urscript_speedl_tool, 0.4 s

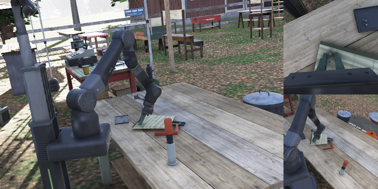R -90 704 1855, -48 88 0, 0 0 100, 21. Base. Camera 740, -3 27 96, 99 11 0

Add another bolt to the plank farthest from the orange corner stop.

speedl(in_tool([0.000, -0.001, -0.001, 0.01, 0.00, 0.00]), a=5)
rq_move(218)
set_base([0.000, 0.000, 0.000])
